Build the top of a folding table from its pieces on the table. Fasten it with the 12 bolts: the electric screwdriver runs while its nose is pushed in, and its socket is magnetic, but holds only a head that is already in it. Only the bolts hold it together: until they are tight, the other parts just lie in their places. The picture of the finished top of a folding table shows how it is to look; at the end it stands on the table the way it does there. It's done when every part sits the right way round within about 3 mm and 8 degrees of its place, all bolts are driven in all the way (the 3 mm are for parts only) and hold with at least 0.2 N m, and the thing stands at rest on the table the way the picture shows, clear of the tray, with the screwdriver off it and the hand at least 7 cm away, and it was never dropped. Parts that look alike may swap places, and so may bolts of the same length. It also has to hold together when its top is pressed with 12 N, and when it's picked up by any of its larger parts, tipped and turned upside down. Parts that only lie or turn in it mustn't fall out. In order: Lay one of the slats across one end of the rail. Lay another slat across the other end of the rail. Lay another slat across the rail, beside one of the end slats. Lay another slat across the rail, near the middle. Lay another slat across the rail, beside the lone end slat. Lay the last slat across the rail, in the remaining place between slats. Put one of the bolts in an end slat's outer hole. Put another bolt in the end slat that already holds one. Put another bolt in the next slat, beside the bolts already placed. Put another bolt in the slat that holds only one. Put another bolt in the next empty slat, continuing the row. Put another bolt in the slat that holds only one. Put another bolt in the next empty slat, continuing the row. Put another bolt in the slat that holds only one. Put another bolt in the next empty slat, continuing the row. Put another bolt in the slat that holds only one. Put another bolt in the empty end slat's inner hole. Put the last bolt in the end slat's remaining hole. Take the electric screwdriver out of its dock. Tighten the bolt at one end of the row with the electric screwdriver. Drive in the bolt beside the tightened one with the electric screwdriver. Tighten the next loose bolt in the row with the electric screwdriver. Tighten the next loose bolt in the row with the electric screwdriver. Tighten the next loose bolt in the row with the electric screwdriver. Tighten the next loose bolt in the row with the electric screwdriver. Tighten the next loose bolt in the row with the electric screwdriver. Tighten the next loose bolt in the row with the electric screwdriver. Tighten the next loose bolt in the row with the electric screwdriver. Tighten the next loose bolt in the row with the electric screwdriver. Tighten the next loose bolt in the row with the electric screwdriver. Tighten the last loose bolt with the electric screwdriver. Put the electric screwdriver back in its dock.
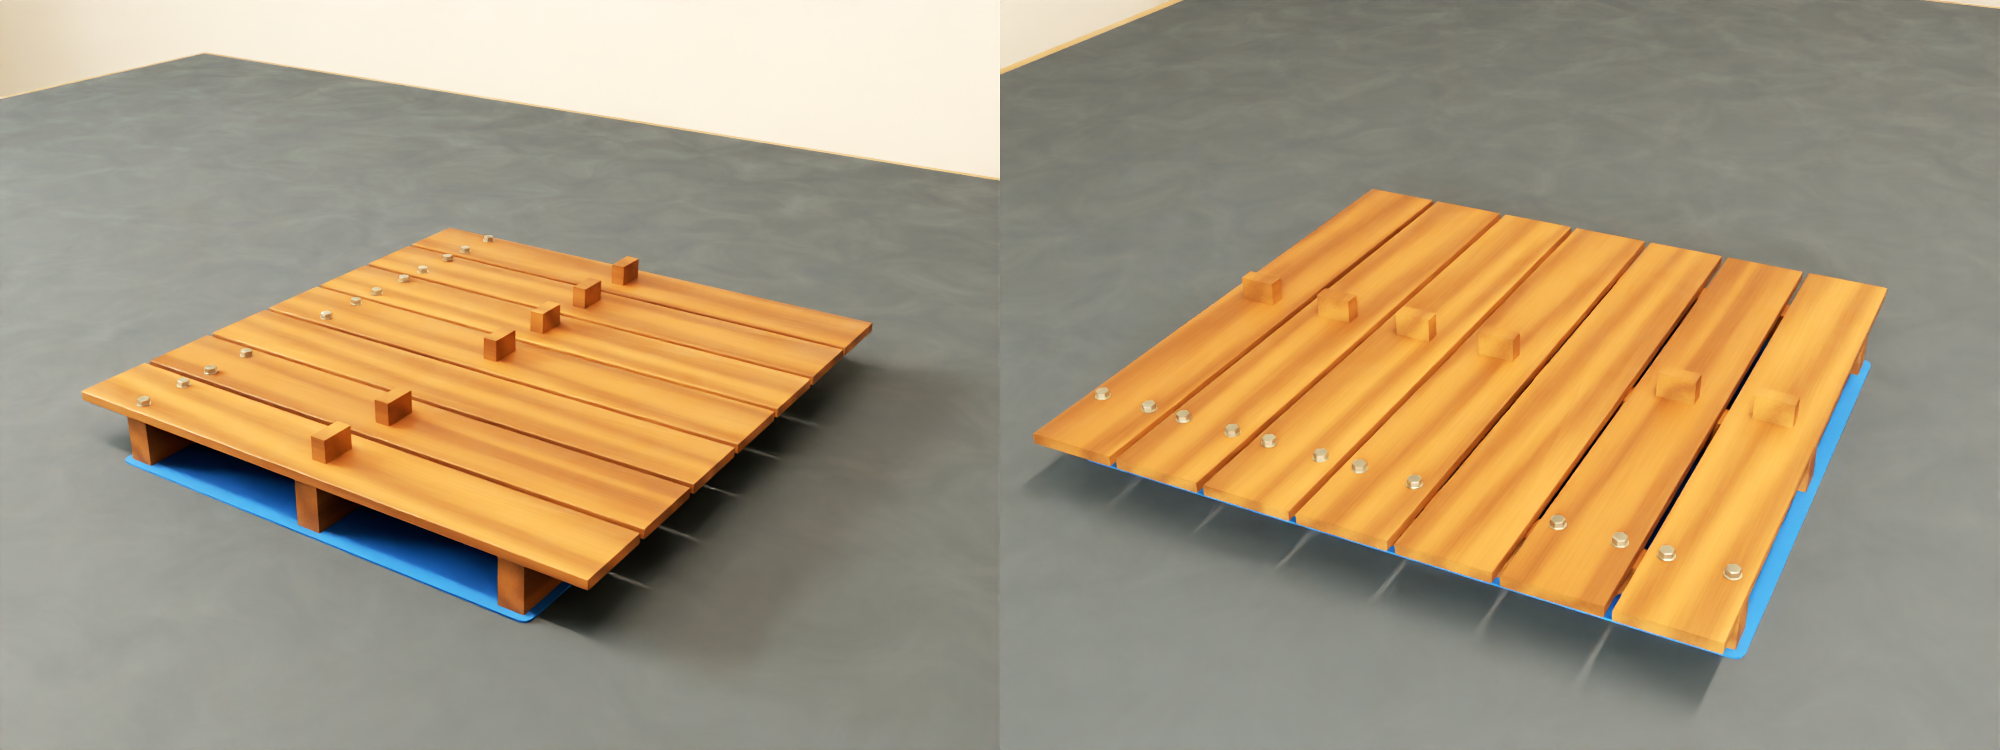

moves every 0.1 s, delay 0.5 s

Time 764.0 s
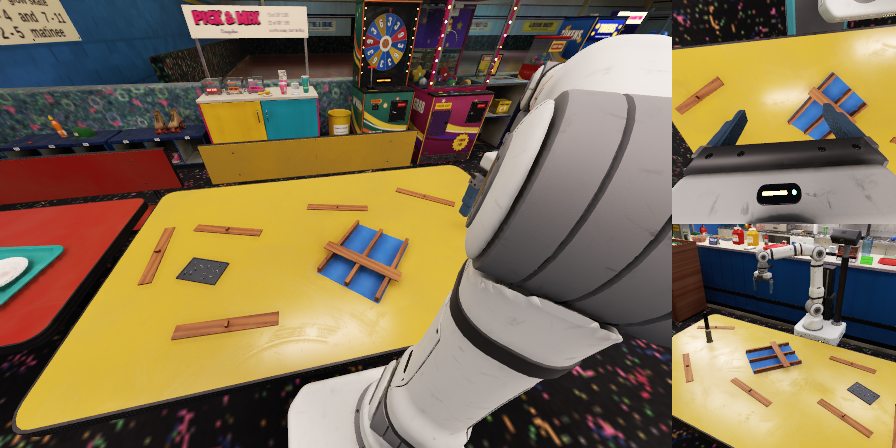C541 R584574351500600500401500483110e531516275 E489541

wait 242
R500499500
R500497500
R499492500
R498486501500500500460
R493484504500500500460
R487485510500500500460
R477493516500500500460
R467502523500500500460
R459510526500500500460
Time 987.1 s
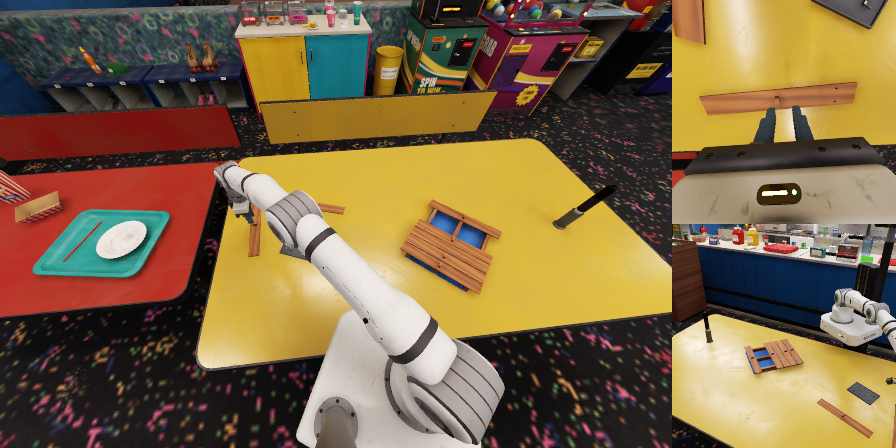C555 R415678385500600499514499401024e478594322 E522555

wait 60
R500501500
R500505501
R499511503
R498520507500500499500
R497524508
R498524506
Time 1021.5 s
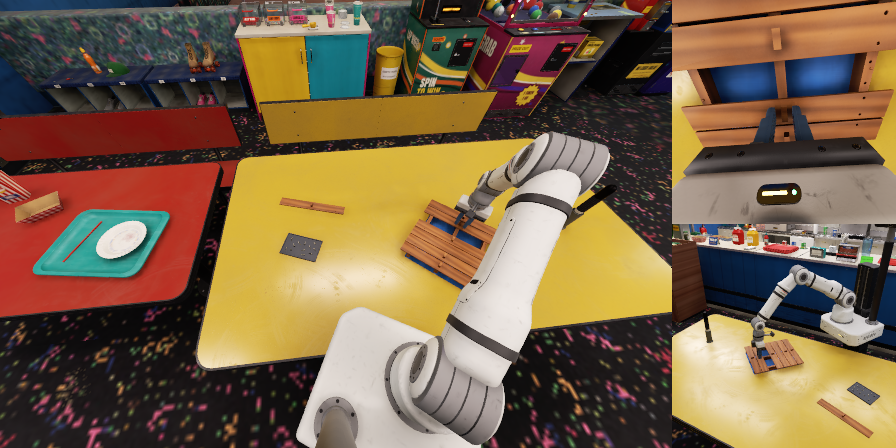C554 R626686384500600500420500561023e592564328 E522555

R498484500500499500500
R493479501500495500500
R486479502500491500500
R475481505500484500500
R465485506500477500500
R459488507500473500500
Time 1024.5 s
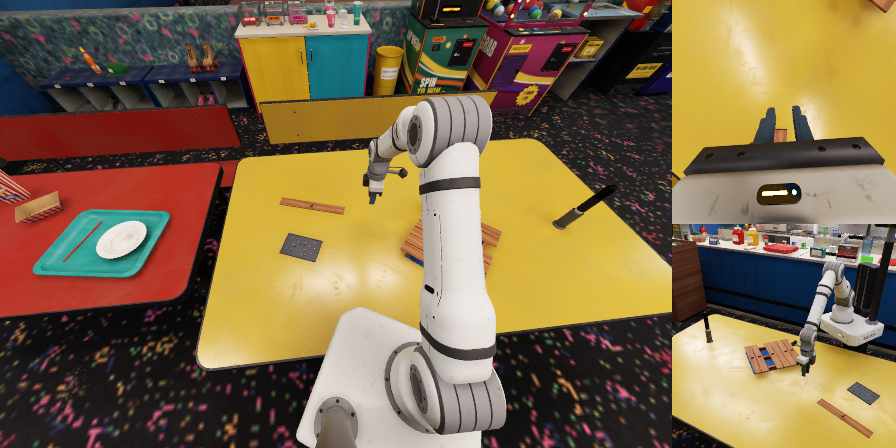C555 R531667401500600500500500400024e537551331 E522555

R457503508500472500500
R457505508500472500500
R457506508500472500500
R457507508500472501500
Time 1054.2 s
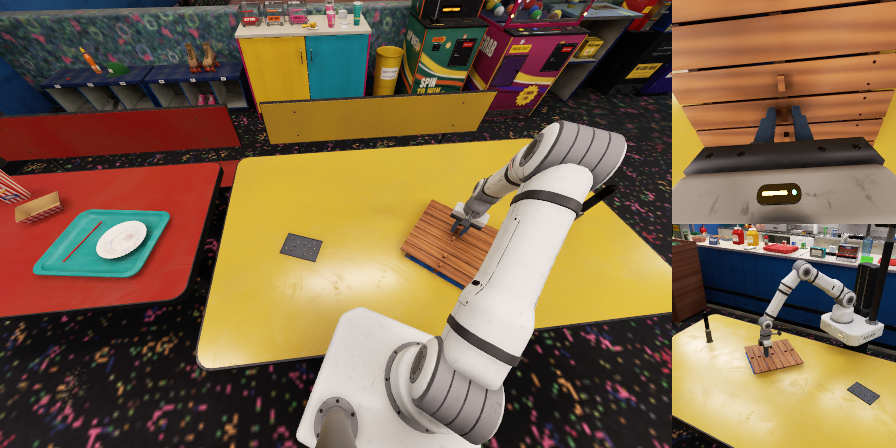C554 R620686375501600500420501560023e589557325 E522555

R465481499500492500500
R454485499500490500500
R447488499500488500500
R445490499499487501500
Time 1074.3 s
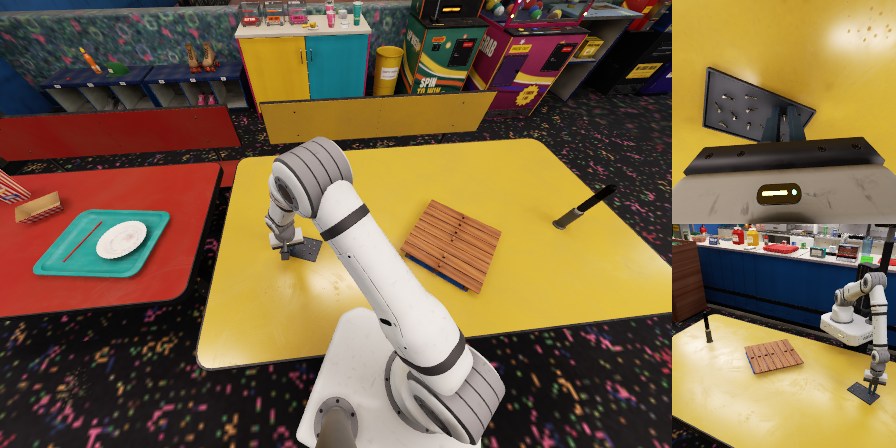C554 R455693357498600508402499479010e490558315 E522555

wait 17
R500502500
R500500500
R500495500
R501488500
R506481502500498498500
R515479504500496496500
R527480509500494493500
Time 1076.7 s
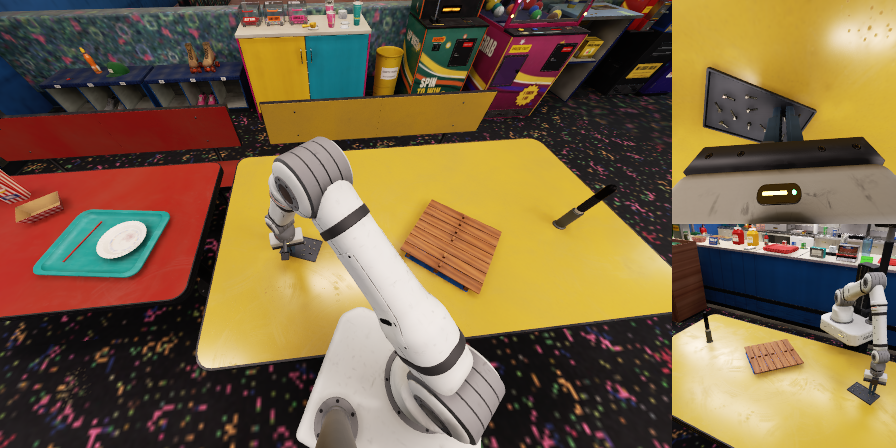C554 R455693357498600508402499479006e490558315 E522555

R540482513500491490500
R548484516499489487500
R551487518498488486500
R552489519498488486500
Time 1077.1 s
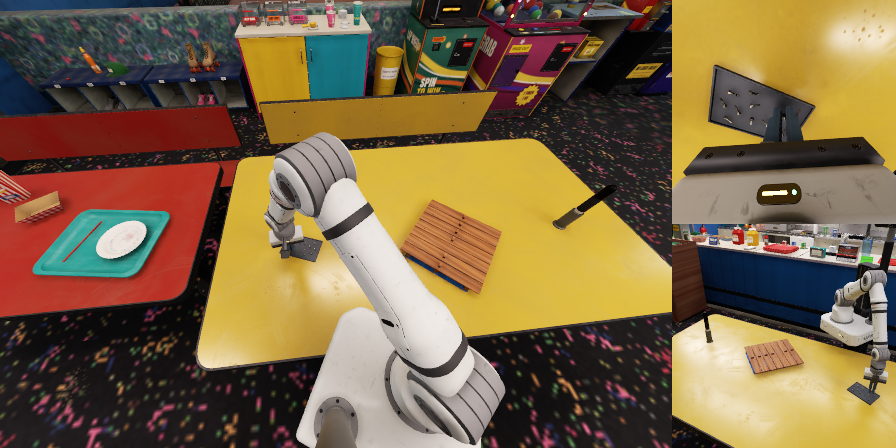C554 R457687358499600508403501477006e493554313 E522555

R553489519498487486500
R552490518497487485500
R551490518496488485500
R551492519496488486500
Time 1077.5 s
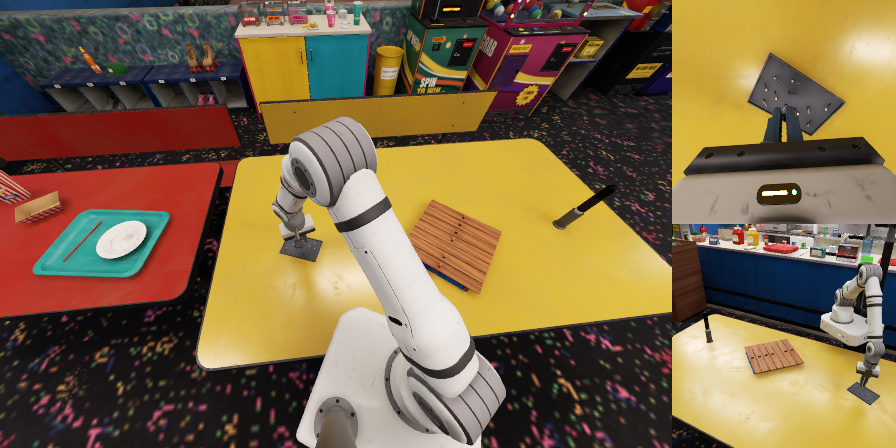C555 R473680363512599508408514464006e501549315 E522555

R552493519496488486500
R553494518495488485500
R552495517494489485500
R552496516493489485500
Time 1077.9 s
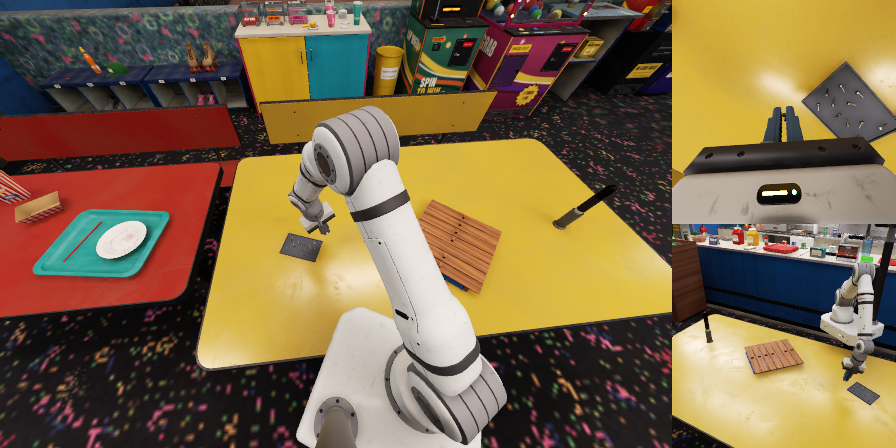C554 R495676371530595508420529447006e508548319 E522555

R553496516493489486500
R554496516493489486500
R554496516492489485500
R553497517492490485500
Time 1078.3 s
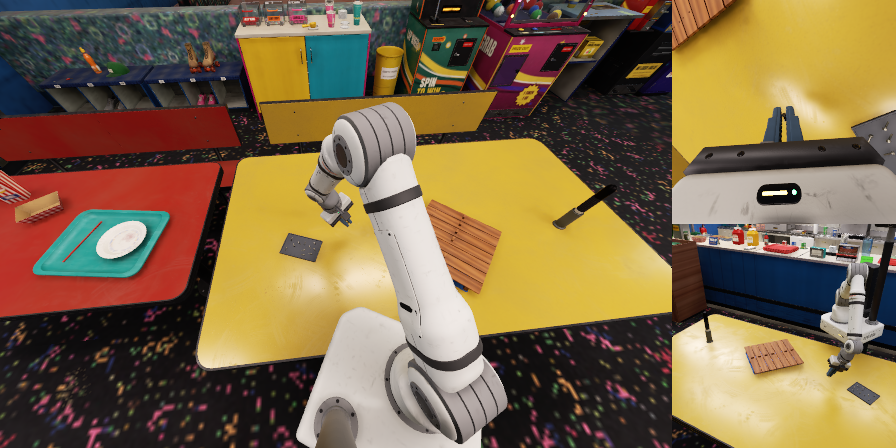C555 R516673378547588508437539433006e514550324 E522555

R551498519492491486500
R551499520491491486500
R552499520490491485500
R554499520490492485500
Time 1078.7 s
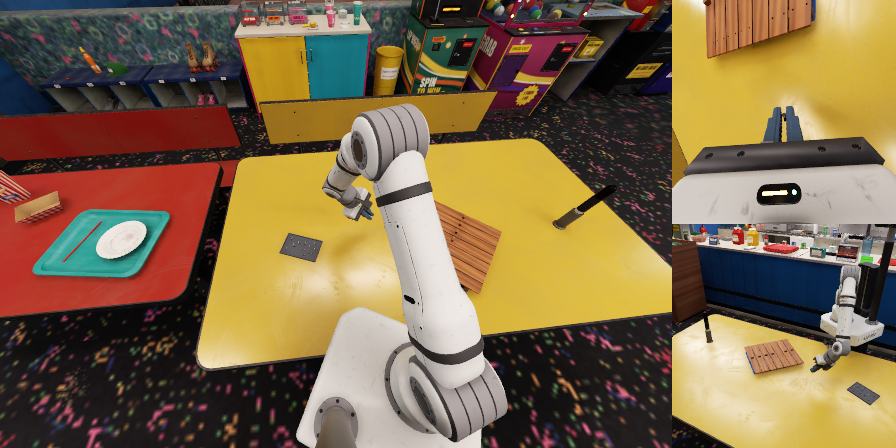C555 R538672385562578507457542420006e521553329 E522555

R554499519490492486500
R554501518489493486500
R553503518488493485500
R553505519488494485500
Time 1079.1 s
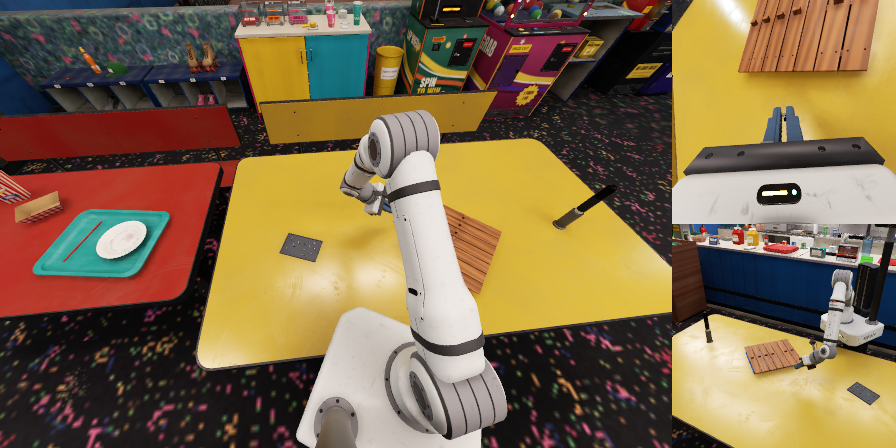C555 R559671392576565507476538410006e529560336 E522555

R553506519489494486500
R550508518489495487500
R545510517490496488500
R535513513492497490500
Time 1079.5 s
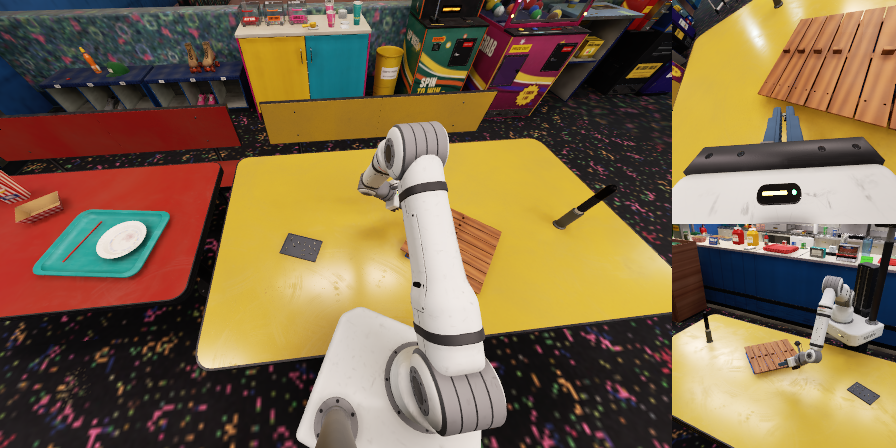C554 R581671400586550506492526404006e539570343 E522555

R524515508494497493500
R513514504
R505510502499499499500
R501506500
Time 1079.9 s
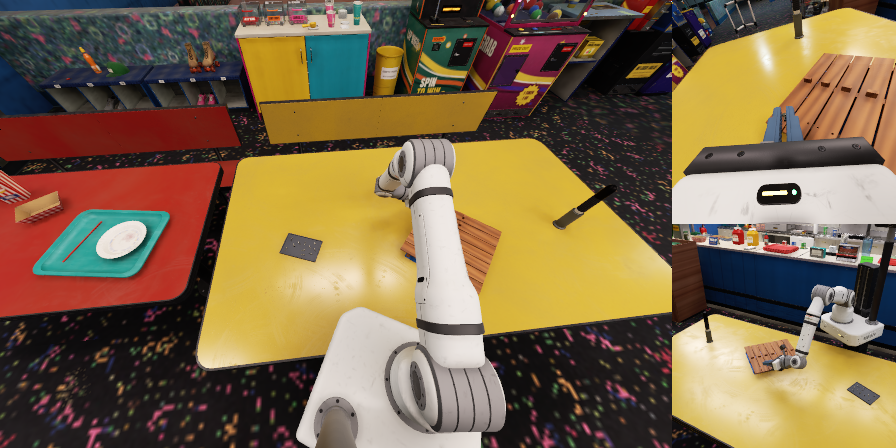C555 R602674408594534506503510401006e549583348 E522555

R500504499
hold
hold
hold
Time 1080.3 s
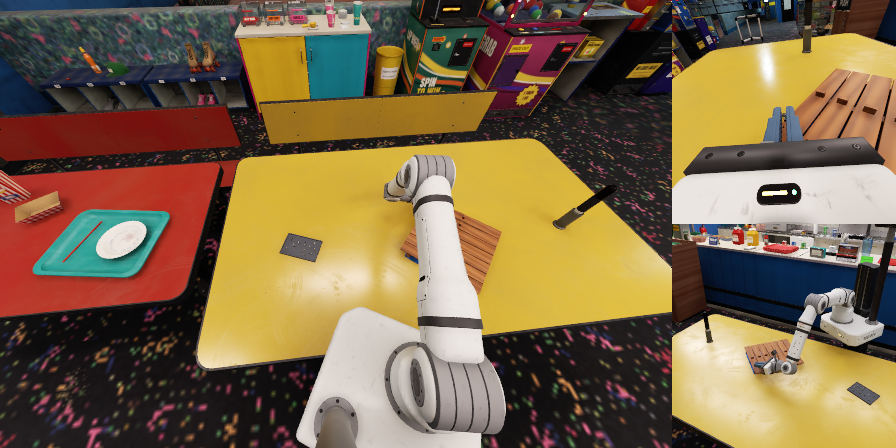C555 R611680411596526507506503400006e553592350 E522555

hold
hold
hold
hold
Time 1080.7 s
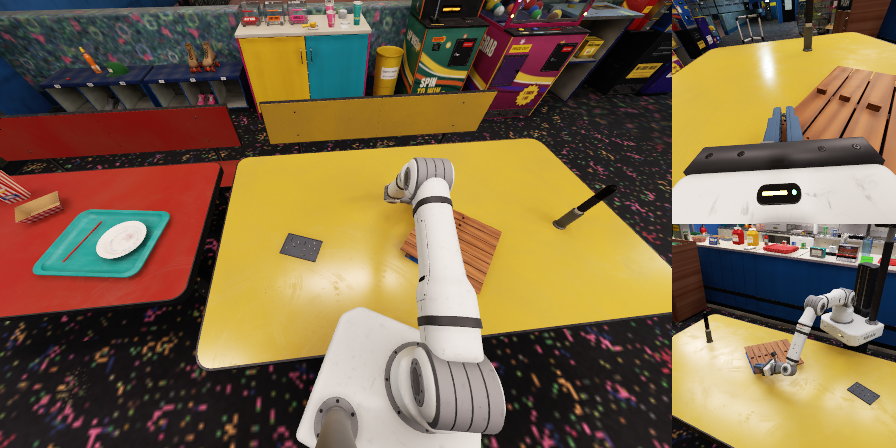C555 R611681411596526507506503400006e553593350 E522555

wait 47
R500501501
R501503503
R501504503
R501504501500500499500
R500503500
R500503500
R500502500
R500502500
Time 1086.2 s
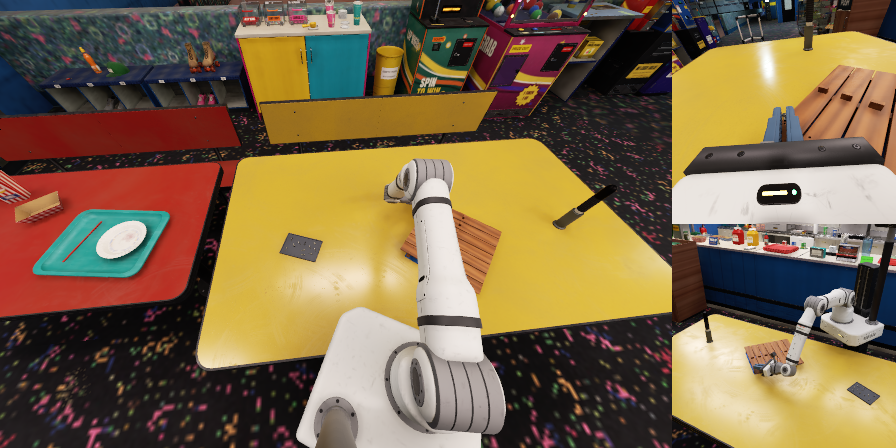C555 R611682412596526507506503400006e553594350 E522555

R499501501
hold
R499500500
R499500499
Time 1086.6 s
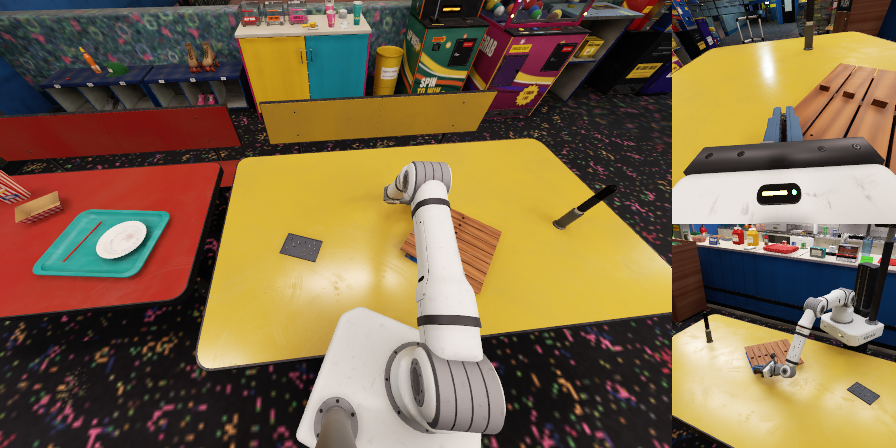C555 R611684412596526507506503400006e553596351 E522555

R499500499
R500501499
hold
R501501499
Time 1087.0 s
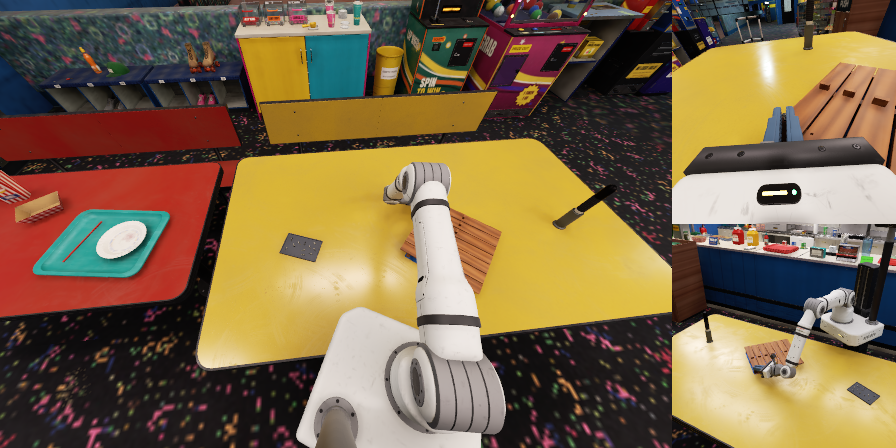C555 R611684412596525506506502400006e553597351 E522555

hold
R501500500
R501500501
R500501501
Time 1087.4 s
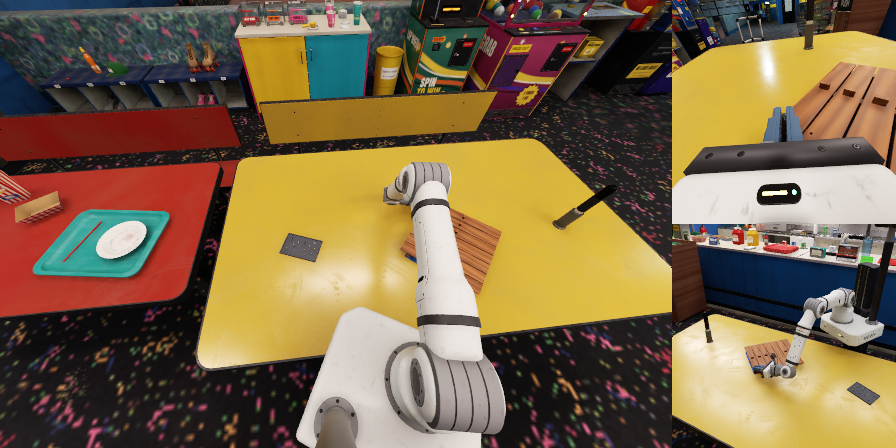C555 R611684412596525507506503400006e553597351 E522555

hold
R499502500
hold
R499502500
R500503500
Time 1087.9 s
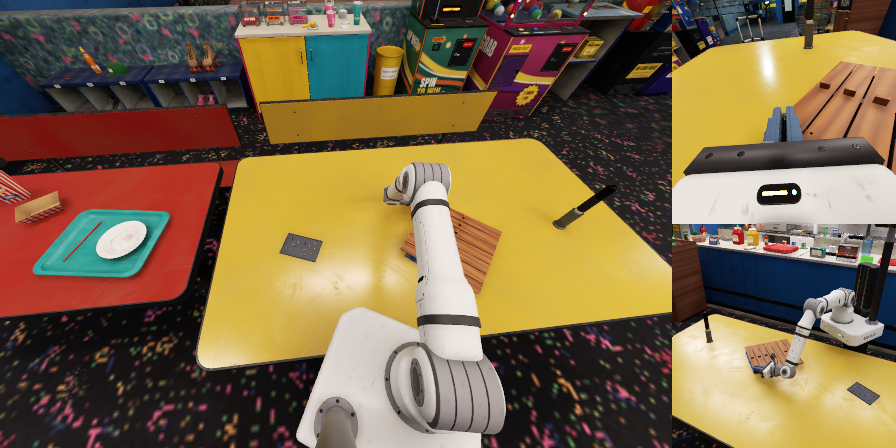C555 R612685412596526507506503400006e553597351 E522555

R500502500
hold
hold
hold
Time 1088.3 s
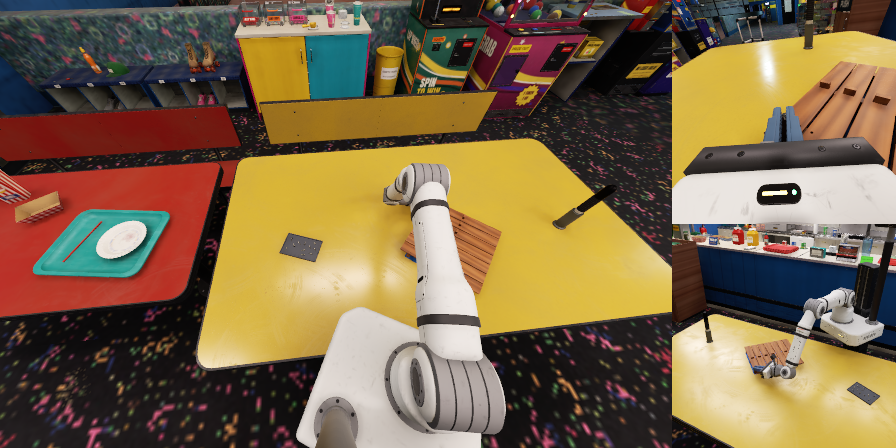C554 R611685412597525507506503400006e553598351 E522555

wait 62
R500501500500500501515
R500501500500500501504
hold
hold
hold
R500500499
R500497499
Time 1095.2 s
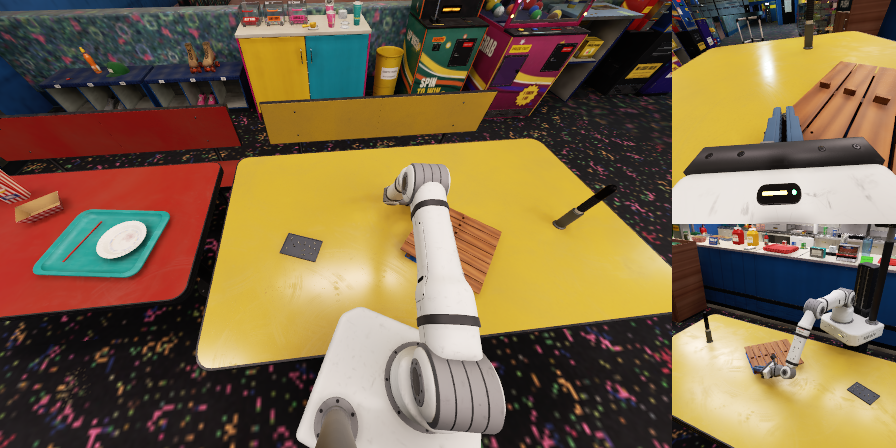C554 R611685412596525506506503400007e553597351 E522555

R500492500
R496487499499500501503
R488484496497499503500
R478484494495499505500
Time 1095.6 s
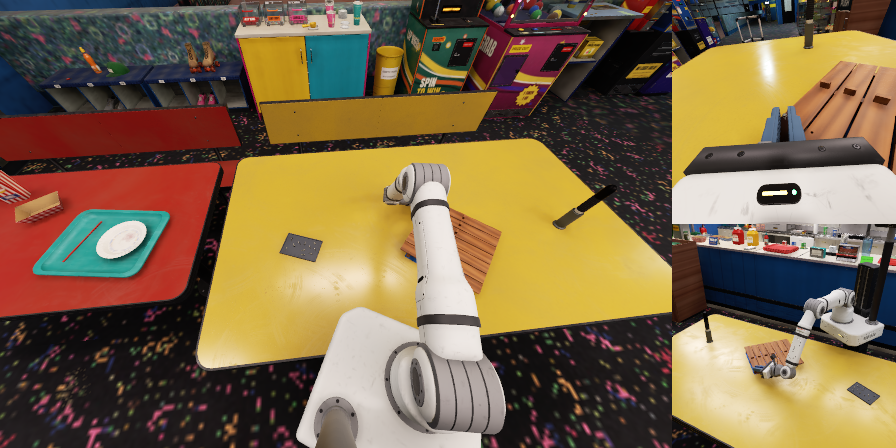C554 R611685412596526507506503400010e553597351 E522555

R466485491492498507500
R457487489489497510500
R451488488488496511500
R449490488488496512500
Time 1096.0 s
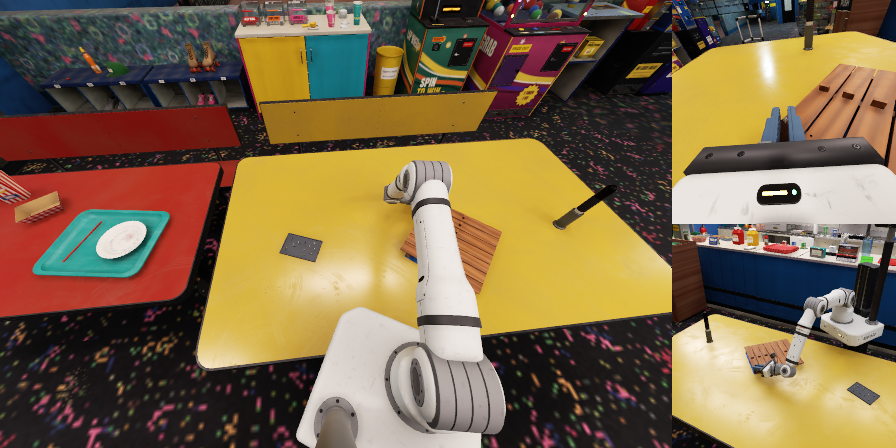C555 R610681411596527506506502400013e552592350 E522555

R448492487488496512500
R448493486488495512500
R448494485488494513500
R448495486488494513500
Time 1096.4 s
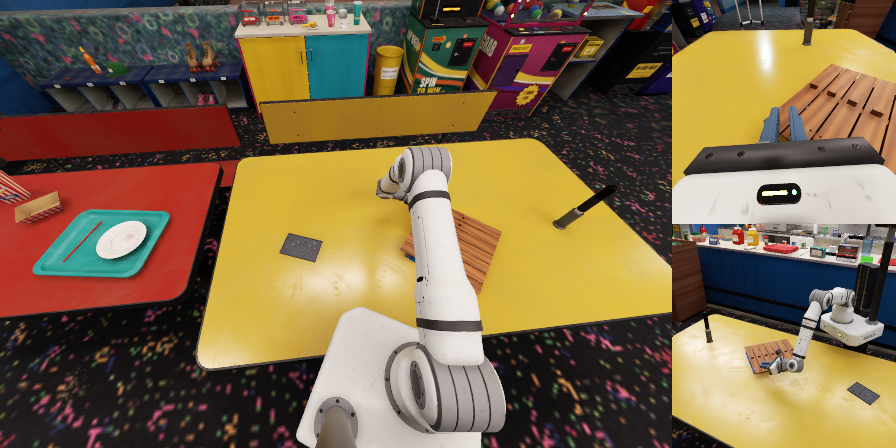C555 R596675408592538506511490401013e544579346 E522555

R447496487488494513500
R446498487489493513500
R445498486490492513500
R446499486490492513500
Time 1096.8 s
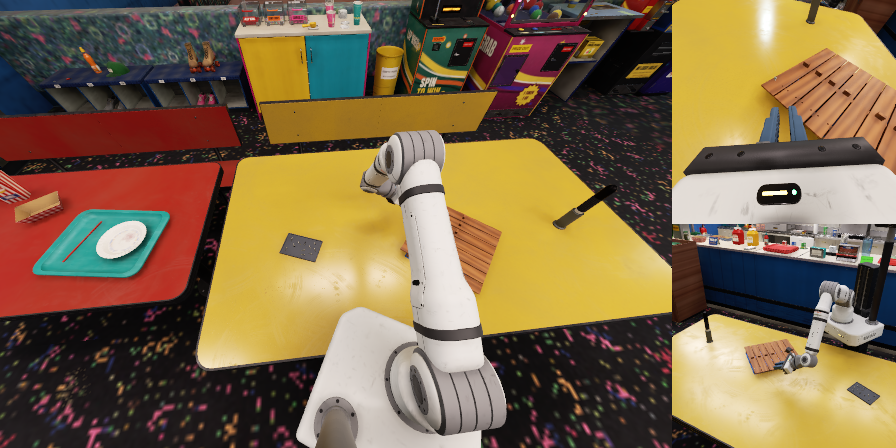C555 R575672402584554505521476405013e534567341 E522555

R446499487490492513500
R447500487490492513500
R447499487491491513500
R447499486492491513500
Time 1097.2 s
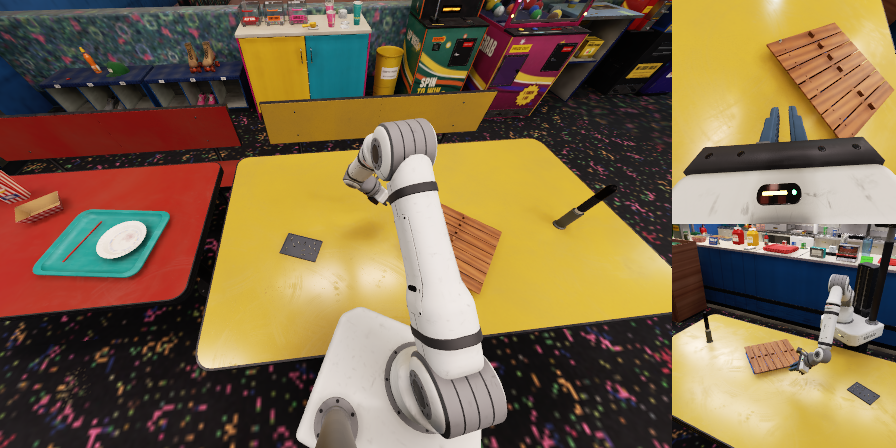C555 R553670397573569503535467412013e525560335 E522555

R446500486492490513500
R445501486492490514500
R446503486492490514500
R447503487493490514500
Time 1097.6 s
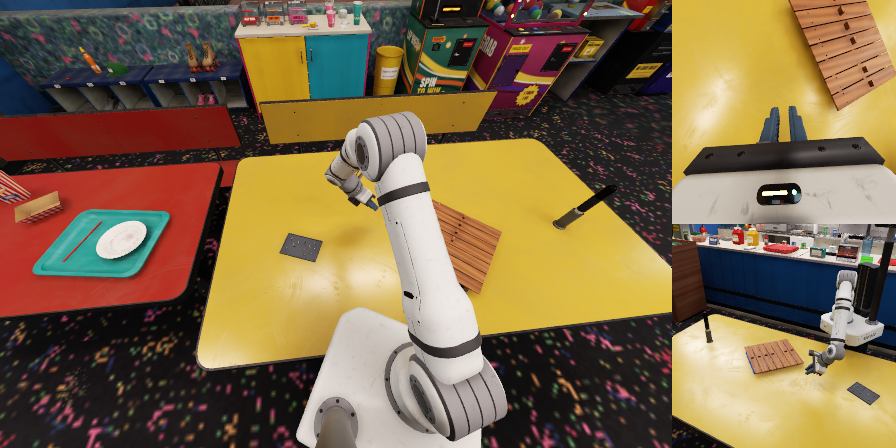C555 R531669391559581501551463422013e518556330 E522555

R447504488494490513500
R446504488495489513500
R446507486495489514500
R446508485495489514500
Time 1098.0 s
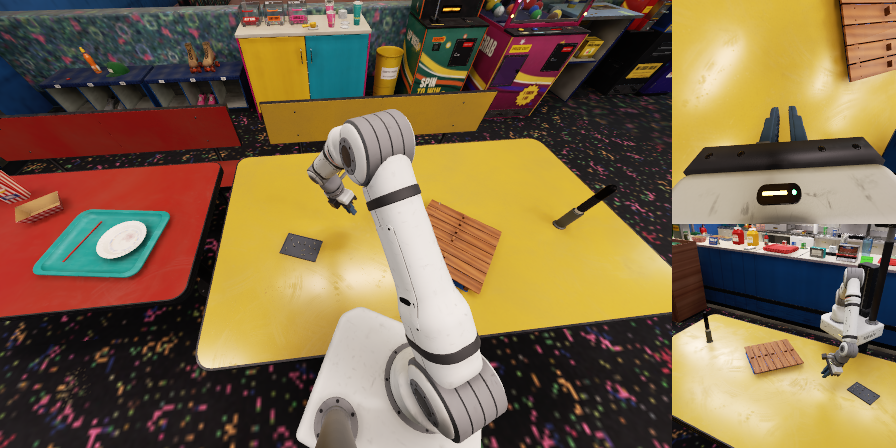C555 R509669385543590499568466435013e512553325 E522555

R447509485496489514500
R449510486497489514500
R451512487497490513500
R456514489498491512500
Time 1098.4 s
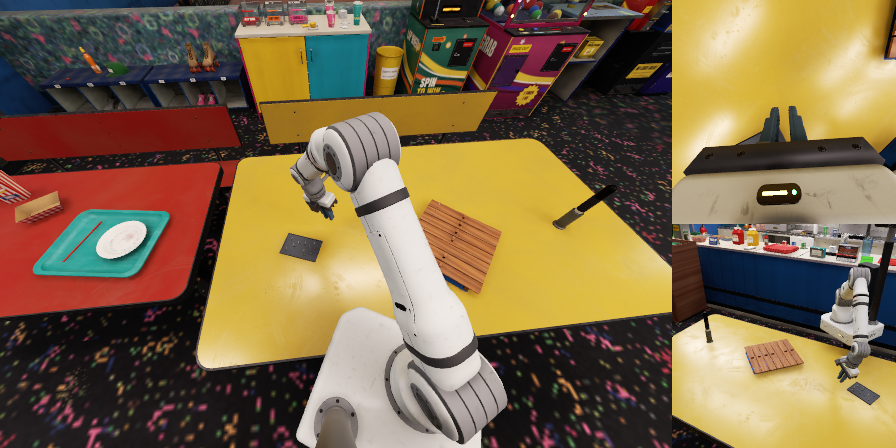C555 R488671380527596496582475449013e506554322 E522555

R467514492499493509500
R480512495499495506500
R490508499
R496505500500499502500
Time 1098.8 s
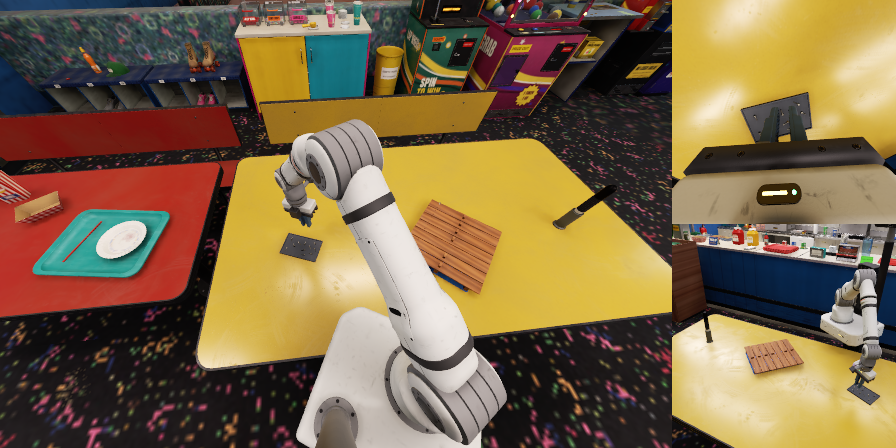C554 R467674374509599494593489464013e499556321 E522555

R499502500500500501500
hold
hold
hold
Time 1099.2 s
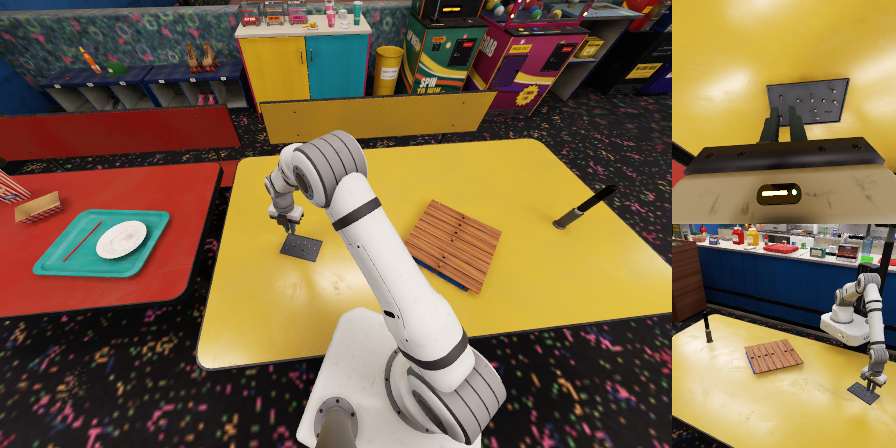C554 R455679371499600492596499473013e496560321 E522555

hold
hold
hold
hold
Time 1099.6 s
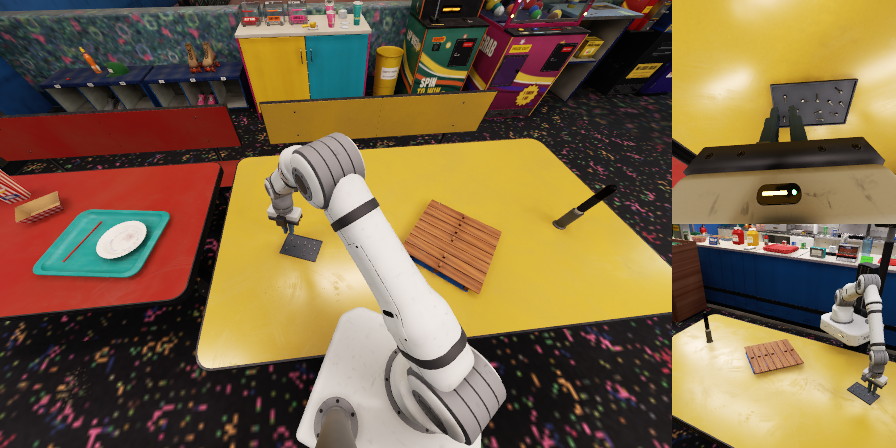C555 R454680371498600492596500473013e496560321 E522555

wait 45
R500501500
R501503500
R501507501500501500500
R501514502500502500500
R501519503500502500500
R502519503500502500500
R502515502
R502511501
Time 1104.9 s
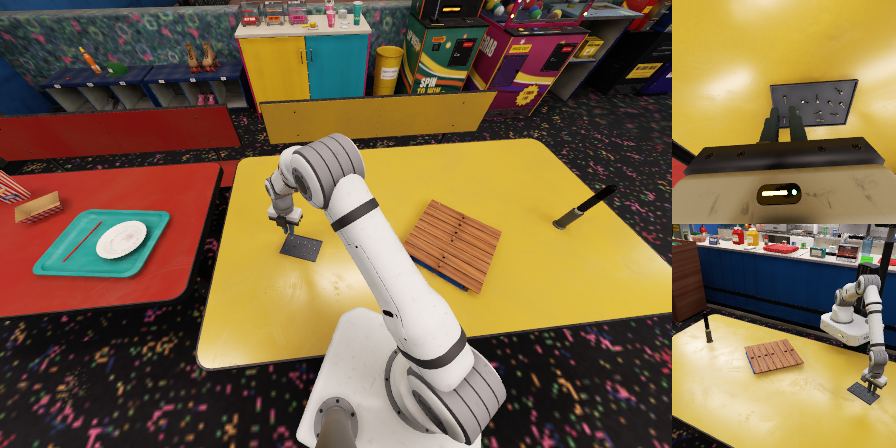C554 R455682371498600492596500472013e496561322 E522555

R500508500
R500505500
R500504500
R500503500
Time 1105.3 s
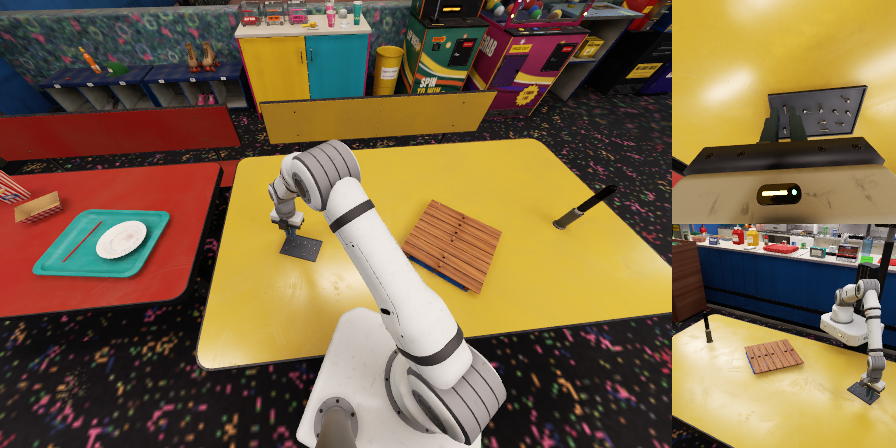C555 R455689372498600492595500470013e495566324 E522555

R500503500
R500503500
R500503500
R500502500
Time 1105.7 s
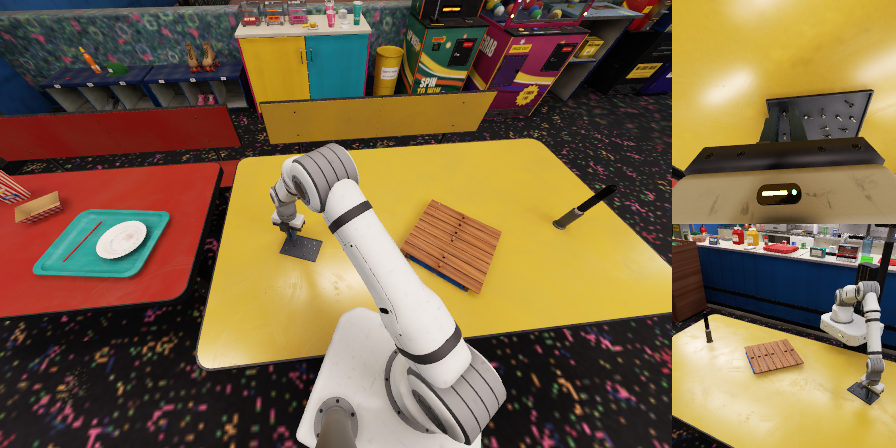C554 R455692372498600492595500470013e494568325 E522555

R500502500500500500487
hold
hold
R500502500
